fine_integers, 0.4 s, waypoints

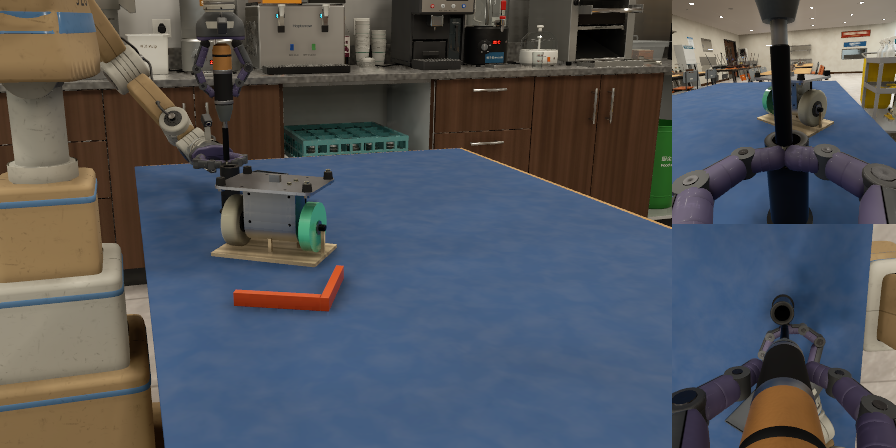R 351 -25 1003, 1 1 -100, -99 12 -1, 29, tips 0 -23 146, 0 23 146. L 353 -27 853, 17 -98 -1, -98 -17 0, 0, tips 0 8 129, 0 -6 130. Base. Camera 157 -1473 1139, 27 92 -27, 96 -28 0
35115,-2466,100254,-20694,23415,69,2928,0,-2288,14587,0,2299,14595,35252,-2731,85340,13416,-11274,13357,0,0,782,12916,0,-563,13009,0,0,0

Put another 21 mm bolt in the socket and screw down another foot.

35122,-2431,100515,-20689,23414,49,1426,0,138,13594,0,-1086,12911,35168,-2334,85267,13422,-11269,13356,1165,0,1487,12921,0,-1581,13030,-2,4,0
